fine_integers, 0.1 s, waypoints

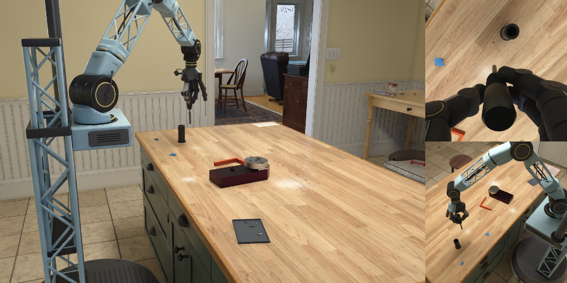R 577 488 1015, 0 5 -100, 77 64 4, 20, tips 0 -23 175, 30 11 178, 0 20 177, -30 95 176. Camera -14 -1526 1362, 32 91 -26, 94 -33 0
57733,48807,101504,-13218,-28281,-782,1956,0,-2269,17499,3034,1052,17767,0,2017,17741,-3034,9492,17587

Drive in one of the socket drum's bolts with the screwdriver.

58713,43835,101232,-14202,-27801,-721,583,0,-462,16752,3034,-481,17051,0,328,17054,-3034,9453,17604
